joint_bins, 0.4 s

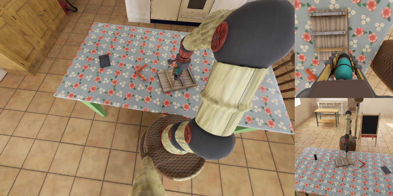R joints 24 -6 34 109 -1 43 71, 423 -183 942, 0 -2 -100, -100 8 0, 34. Torso joints 164. Base. Camera 32 171 1632, 38 -13 -91, -31 -95 0

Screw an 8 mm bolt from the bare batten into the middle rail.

128 128 128 128 128 127 128 0 128 128 128 128
